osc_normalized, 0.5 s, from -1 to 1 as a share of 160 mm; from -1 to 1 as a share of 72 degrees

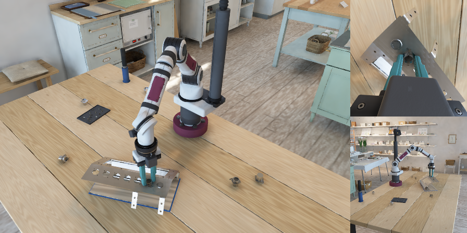R 439 182 125, 1 -1 -100, 96 -28 1, 24. Camera 838 678 850, -59 -55 -59, -68 73 0

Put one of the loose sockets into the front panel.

[-0.004, 0.004, 0.018, -0.002, -0.001, 0.000, 0.03]
